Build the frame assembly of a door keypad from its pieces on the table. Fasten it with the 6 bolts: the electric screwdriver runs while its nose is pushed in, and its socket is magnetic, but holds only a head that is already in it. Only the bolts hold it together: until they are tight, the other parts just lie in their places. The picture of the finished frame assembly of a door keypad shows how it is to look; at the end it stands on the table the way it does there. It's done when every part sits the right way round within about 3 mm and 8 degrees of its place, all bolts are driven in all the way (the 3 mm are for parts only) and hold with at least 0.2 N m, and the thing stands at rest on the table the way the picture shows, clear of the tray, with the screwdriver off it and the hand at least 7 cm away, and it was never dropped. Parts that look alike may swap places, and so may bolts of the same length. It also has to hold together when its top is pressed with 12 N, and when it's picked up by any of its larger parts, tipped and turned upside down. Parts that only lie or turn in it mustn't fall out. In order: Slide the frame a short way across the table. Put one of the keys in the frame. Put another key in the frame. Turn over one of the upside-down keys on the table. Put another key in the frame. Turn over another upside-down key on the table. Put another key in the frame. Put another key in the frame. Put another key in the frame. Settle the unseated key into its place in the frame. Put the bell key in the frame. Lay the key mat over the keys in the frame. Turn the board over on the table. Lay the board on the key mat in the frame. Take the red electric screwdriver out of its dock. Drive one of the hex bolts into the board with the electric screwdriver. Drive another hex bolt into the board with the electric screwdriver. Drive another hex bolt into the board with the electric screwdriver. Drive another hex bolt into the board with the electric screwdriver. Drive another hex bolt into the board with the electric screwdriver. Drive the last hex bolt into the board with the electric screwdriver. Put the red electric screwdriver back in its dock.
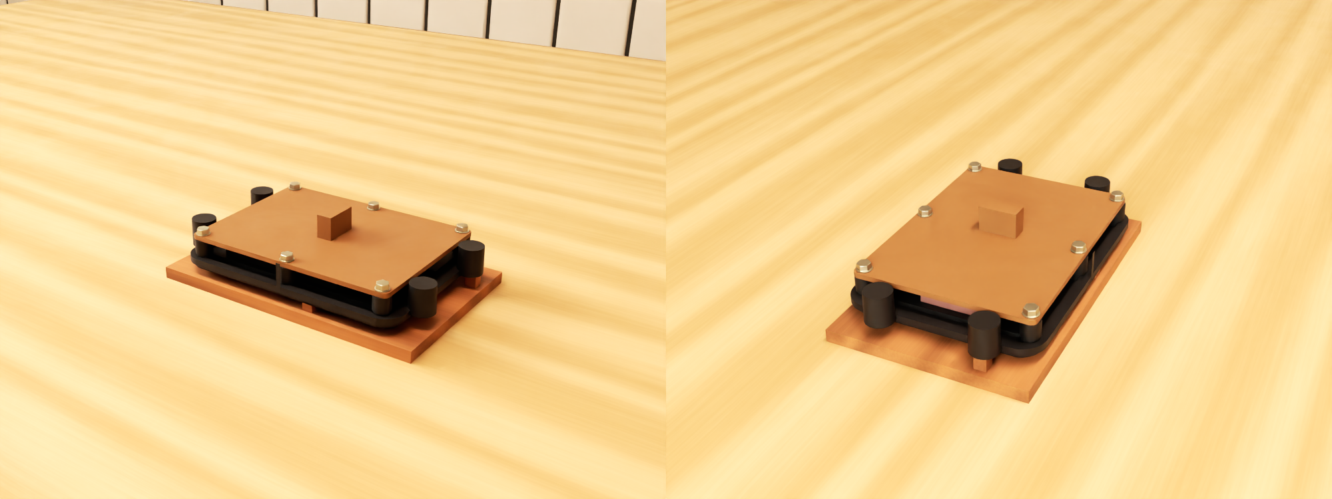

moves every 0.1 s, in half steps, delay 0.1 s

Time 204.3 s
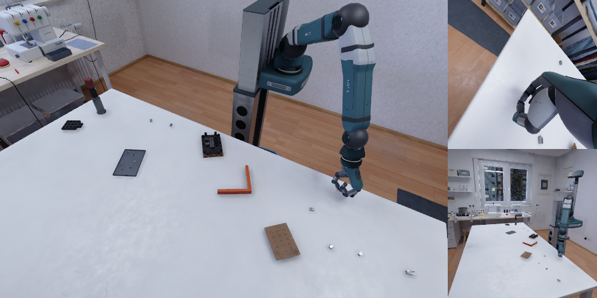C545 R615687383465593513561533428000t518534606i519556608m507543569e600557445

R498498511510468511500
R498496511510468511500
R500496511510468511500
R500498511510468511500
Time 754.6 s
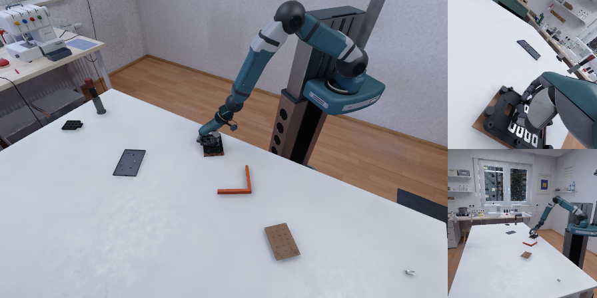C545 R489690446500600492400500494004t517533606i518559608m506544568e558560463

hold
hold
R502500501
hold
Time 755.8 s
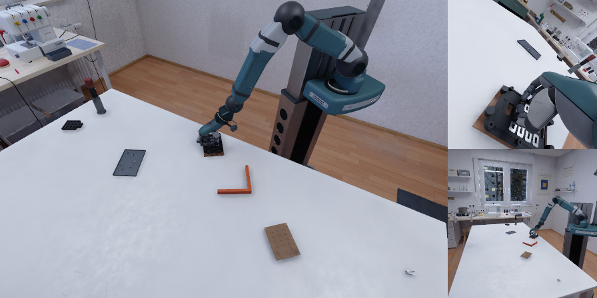C545 R489690446500600492400500494004t517533606i518559608m506544568e558560463

hold
hold
R502502501
hold
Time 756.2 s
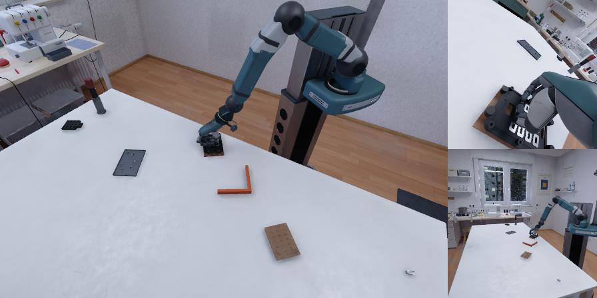C545 R489690445500600492400500494004t517533606i518559608m506544568e558560463

hold
R499502502i501497499
hold
R500500500
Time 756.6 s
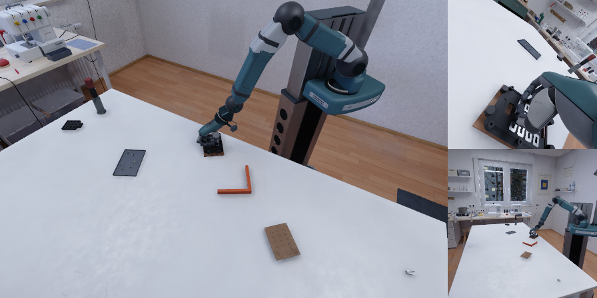C545 R489691446500600492400500494004t518533606i518559608m506544568e558561463

hold
R501500498
hold
hold
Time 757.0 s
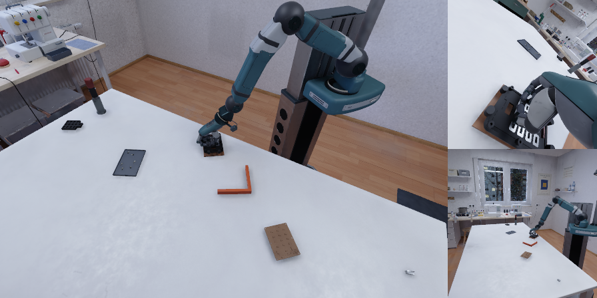C545 R489691446500600492400500494004t518533606i519559608m506544568e558561463

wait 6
Ri500498499
Ri500499500
Rt500498500i500502500
Rt500496501i500504500
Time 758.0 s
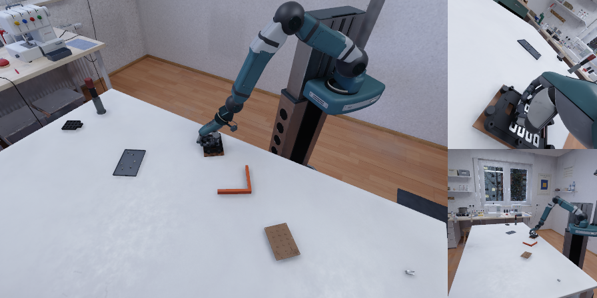C545 R489691446500600492400500494004t517533606i518559608m506544568e558561463

Rt500496500i500504500
Rt500498500
hold
Ri500501500
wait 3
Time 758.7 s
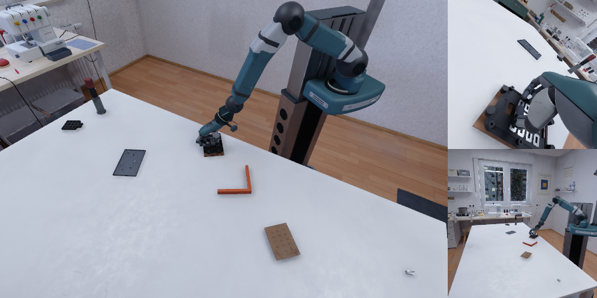C545 R489691446500600492400500494009t517530606i518564608m506544568e558561463

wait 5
Rt500503501i500496500m500499506
R501498503t500504501i500494500
R502494504m500500505
Rt500503500i500495499
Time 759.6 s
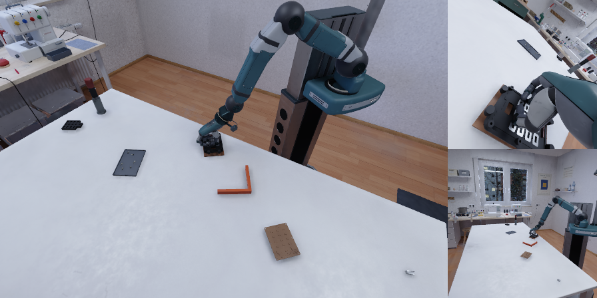C545 R489690446500600492400500494004t517532607i518560609m506543573e558560463

Rt500502500i500500499
R500500500t500502500
Rt500503500
Rt500500499i500499500
R500502500t500500499i500497499m500500499
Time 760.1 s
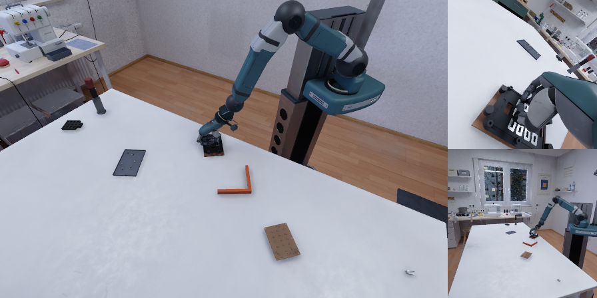C545 R489690446500600492400500494001t518536607i518559608m506544574e558560463

Rt500500499i500496499m500500497
R500502500t500501499
Rm500500497
Rt500502500i500498500m500500497
Rm500500497
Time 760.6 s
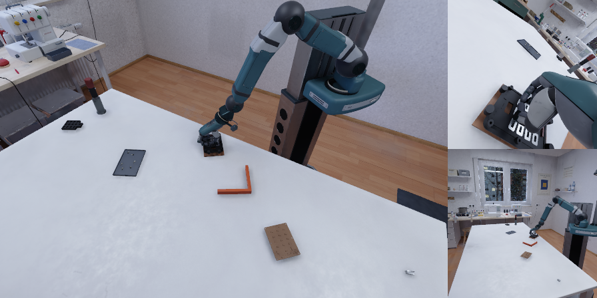C545 R489690446500600492400500494000t517536605i519556607m506544571e558560463

Rm500500497
Rt500500501i500502501m500500504
Rt500500501m500502504
Rm500501504
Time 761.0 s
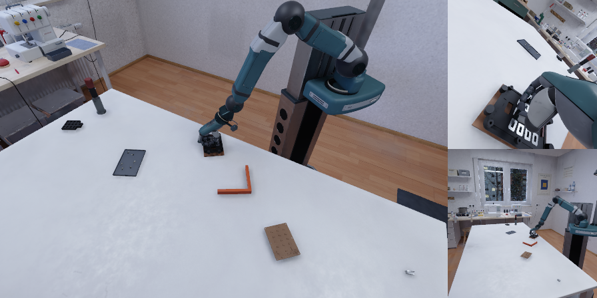C545 R489690446500600492400500494000t518538606i519554607m506544568e558560463

Rm500500502
hold
Rm500500501
Rm500500501
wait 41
R500492500t500495500i499505500
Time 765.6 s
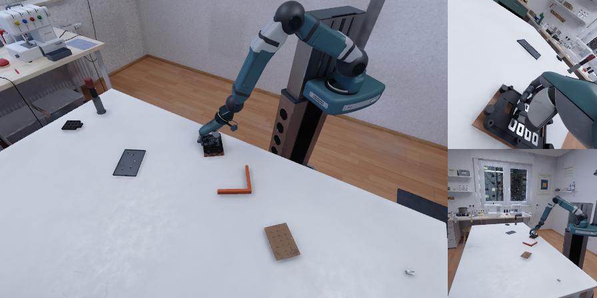C545 R489690446500600492400500494000t518538607i519556608m507544574e558560463

R501478498
R504472486500498500500t500490500i499510500
R508480462500492500500t500491501i499508500
R509492437500486500500
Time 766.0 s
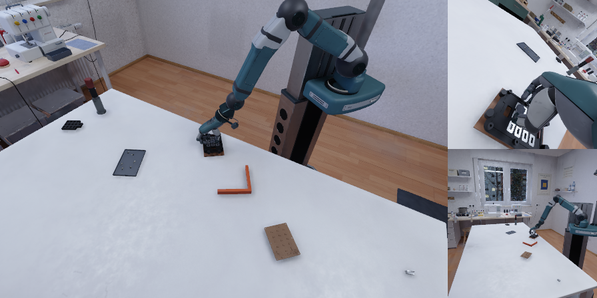C545 R489686444500600492400500493009t517530606i518564608m507544574e560557463

R513500420500484500500t500497500
R519502410500482500500
R524500404500480500500
R523496401502478501500
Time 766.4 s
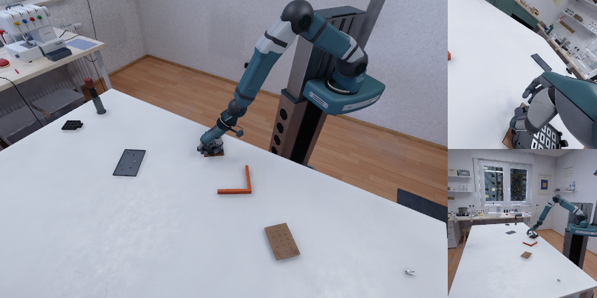C545 R493686426501600492402500480015t518526607i517568608m507544574e561557455

R526496400502478501500
R530498401500480500500
R536498402500480500500
R542500404500480500500
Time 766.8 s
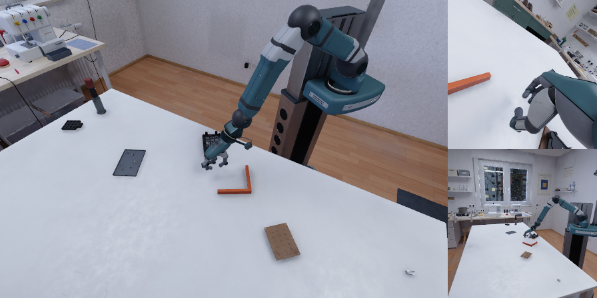C545 R498685405502600494407500464015t518526607i517568608m507544574e565558445

R547502404500480500500
R549502408500480500500
R550502411500480500500
R553502413500480500500
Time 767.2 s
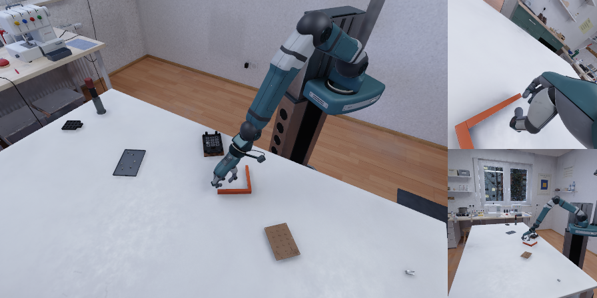C545 R508686386503600495413500450015t518526607i517568608m507544574e569560435

R556500412500480500500
R558498416500480500500
R563498419500480500500
R567500422500480500500
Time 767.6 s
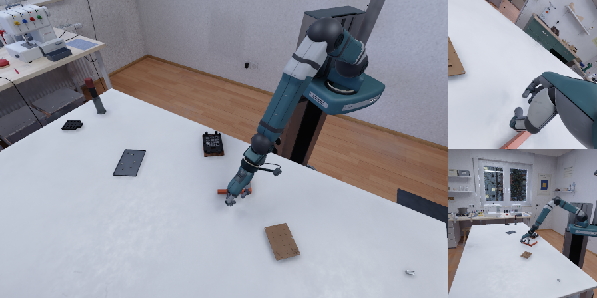C545 R520686368503600496422500438015t518526607i517568608m507544574e575561426

R567502424500480500500
R571502426500480500500
R572500428499480502500
R576500430499480502500
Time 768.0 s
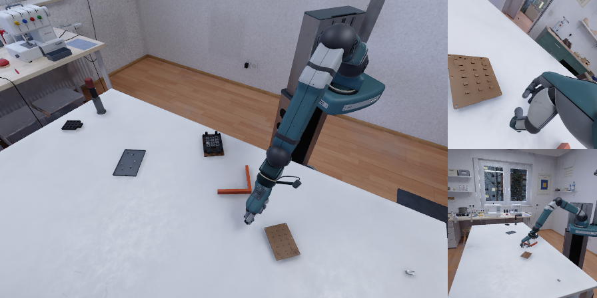C545 R535686352503600497432500427015t518526607i517568608m507544574e582562418

R580500435500480500500
R582500438500480500500
R584500440500482500500
R586500443500482500500
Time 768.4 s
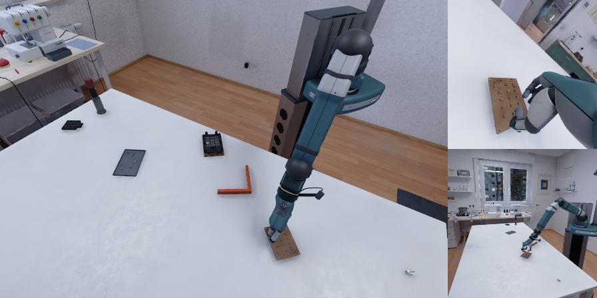C545 R551686338503600498444500417015t518526607i517568608m507544574e590563412

R587502449500480500500
R588500452500480500500
R591500451500482500500
R591500454500482500500
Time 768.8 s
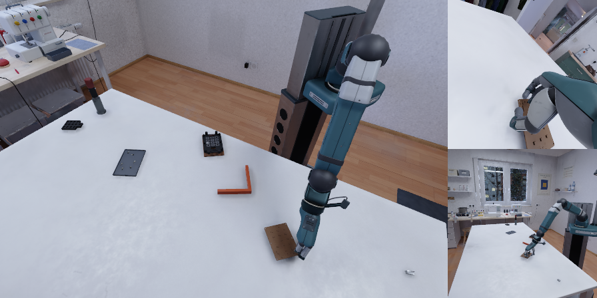C545 R570686327502600499456500410015t518526607i517568608m507544574e599565406

R592500457500480500500
R595498459499480502500
R596500464500482500500
R599502468500482500500
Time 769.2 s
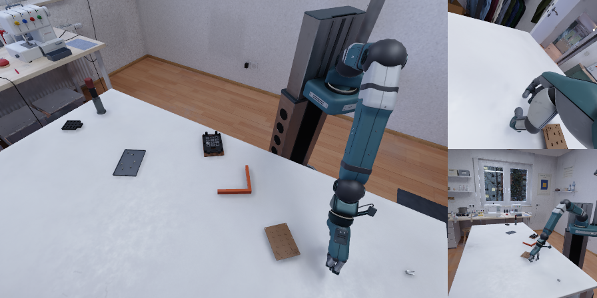C545 R590686318502600499470500405015t518526607i517568608m507544574e608566402

R601504472500480500500
R602502475500482500500
R602500477500482500500
R601498479500482500500
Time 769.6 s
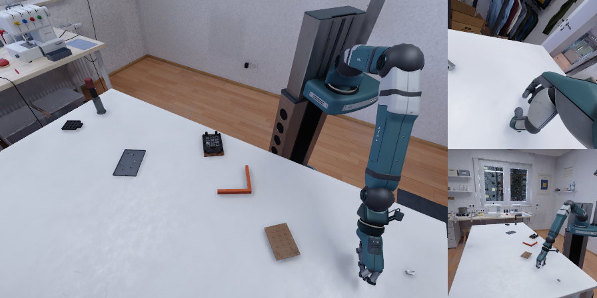C545 R611687312501600500484500401015t518526607i517568608m507544574e618568399

R599498482499482502500
R593500488499482502500
R585500493500484500500
R576500496500488500500
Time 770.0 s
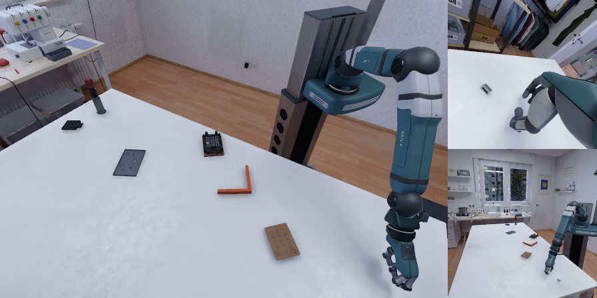C545 R631686309500600500498500400015t518526607i517568608m507544574e628569397

R569502496500488500500
R552500497500490500500
R527500498
hold
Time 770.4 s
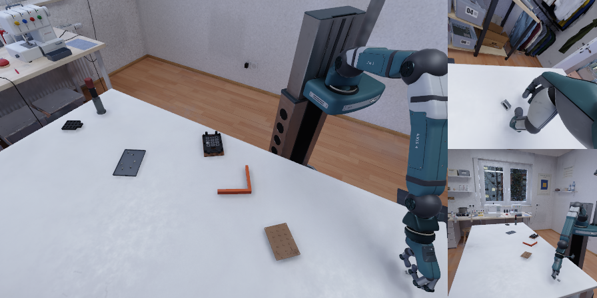C545 R643687308500600500505500400015t518526607i517568608m507544574e635570397

hold
hold
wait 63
R504502500498496503500
R509504501497488508500
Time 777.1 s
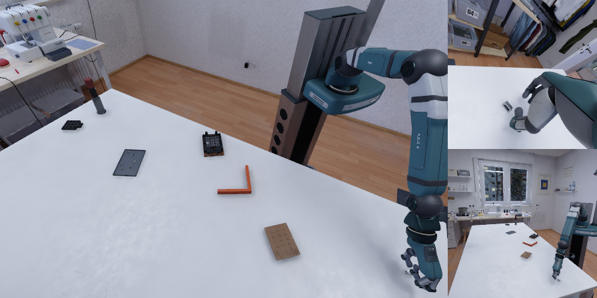C545 R644687308500600500505500400015t518526607i517568608m507544574e635570397

R512508503499480513500
R517512504496474517500
R519512503495472518500
R519510503496474517500
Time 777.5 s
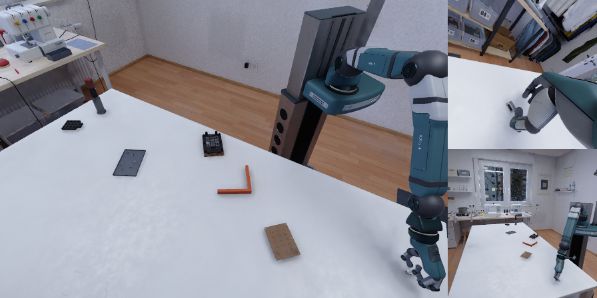C545 R646688308491600497519499402015t518526607i517568608m507544574e637571397

R515512502499480513500
R511514502498486511500
R506514499498492506500
R501514498499496502500
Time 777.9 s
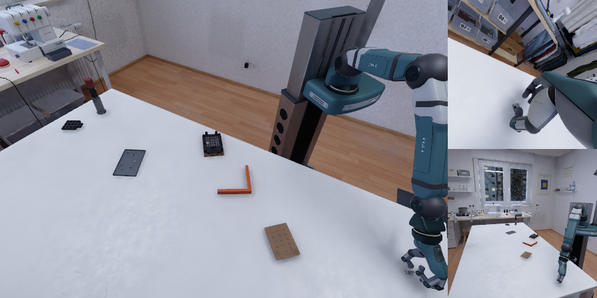C545 R649691308482598493535500406015t518526607i517568608m507544574e639573396

R499510497
R499504494500500500500
R498498492
R498496492
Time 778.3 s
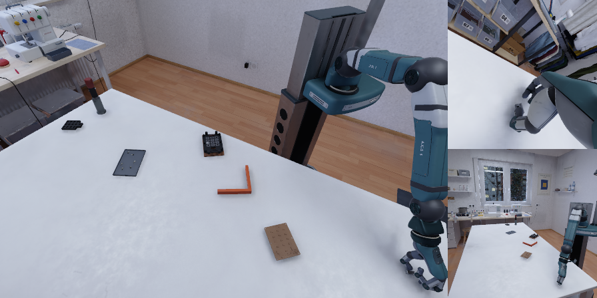C545 R649693308481598492537500407015t518526607i517568608m507544574e639575395

R498498492
R498498492
R498496492
R497496493
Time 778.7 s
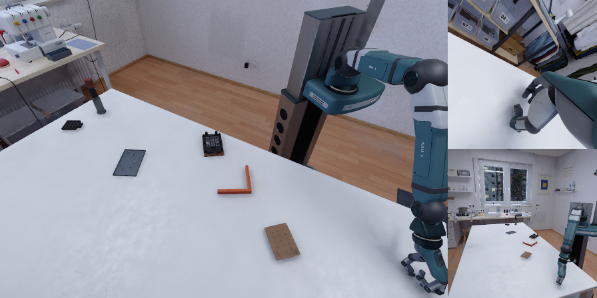C545 R649693306480598492536500407015t518526607i517568608m507544574e639576395

R499496494
R500492493500502500500t500501500i500499500
R498486492499504497500t500502499i500498499
R494482491499508494500t500506498i501495498m500500498
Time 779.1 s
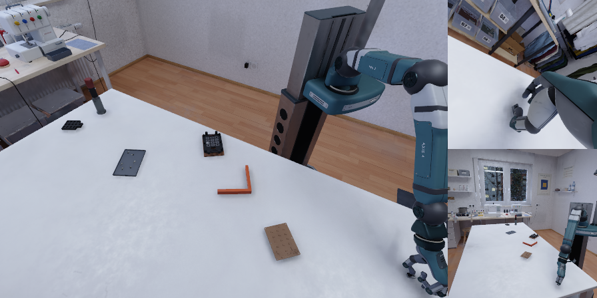C545 R648691304481598493536500407015t518526607i517568608m507544574e639576395

R489480488500516488500t500510497i501491497m500500497
R484480485501524484500t501510497i502491497m500500497
R482484484502526482500m500500497
R484492485500528481500t500495503i499505503m500500503
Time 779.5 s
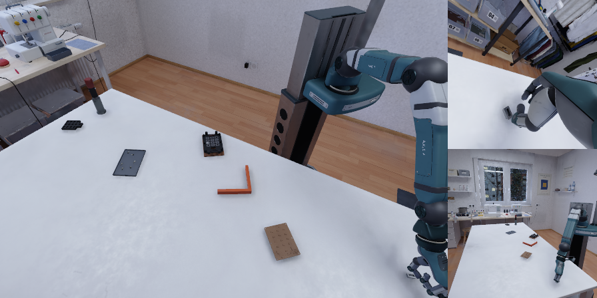C545 R646687302488599494525498403002t518535604i519559605m507544571e637574395

R485498483500530478500t499492503m500499504
R484500485500530478500
R484500485501528479500
R482498484500528481500
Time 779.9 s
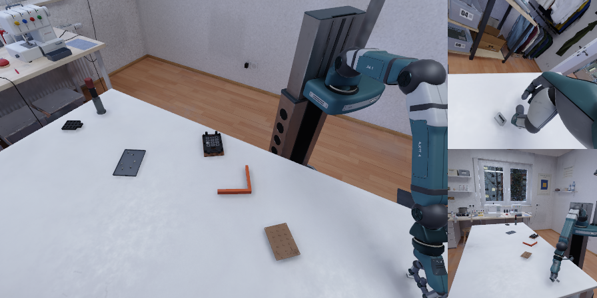C545 R643686298502600496502496400008t518530606i518564608m507543574e635576395

R484500485498530480500
R484500485500530478500
R482502484498528480500
R482504484497526482500
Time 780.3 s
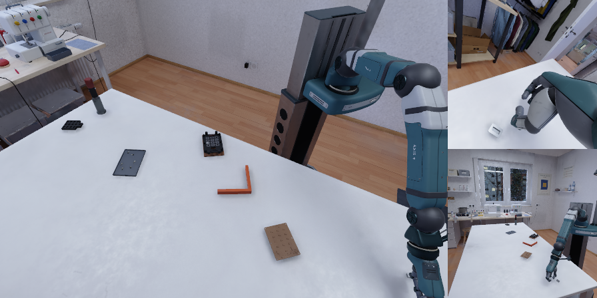C545 R641686295517598494480498402010t517529606i518564608m507543574e633578394

R480514483499520487500
R479524482500512493500
R484520485
R491510492
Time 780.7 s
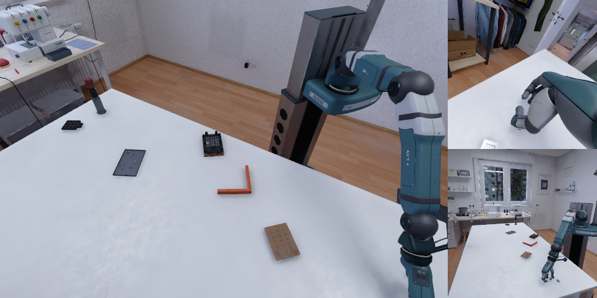C545 R637689291526596490465500406010t517529606i518564608m507543574e630584392

hold
hold
hold
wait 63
R506500513
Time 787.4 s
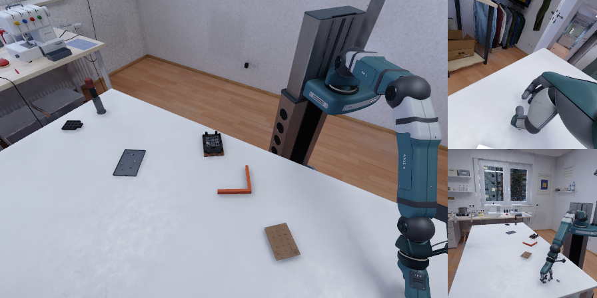C545 R636690290526596490465500406010t517529606i518564608m507543574e630586392

R516502531500498500500
R528500546500496500500
R536498556500494500500
R537498557500494500500
